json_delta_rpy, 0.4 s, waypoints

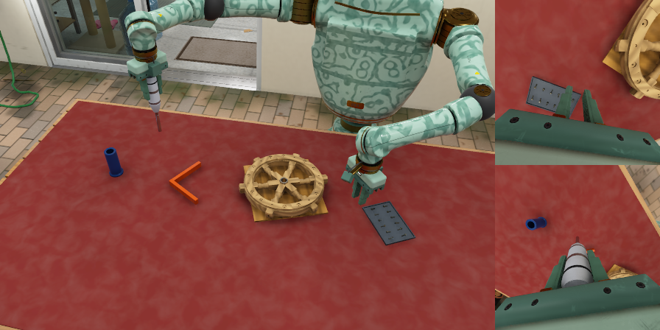R 528 -571 280, 0 -1 -100, -94 34 0, 37. L 544 102 100, 0 -1 -100, -66 -75 1, 21. Base. Camera 1419 131 985, -67 -29 -68, -39 92 -1

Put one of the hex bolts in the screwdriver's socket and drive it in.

{"right": {"position": {"x": -0.3, "y": 0.4, "z": 1.6}, "grip": 0.25}, "left": {"position": {"x": -48.7, "y": 108.6, "z": -14.7}, "rotation": {"roll": 0.3, "pitch": 0.5, "yaw": -27.8}, "grip": 0.11}}
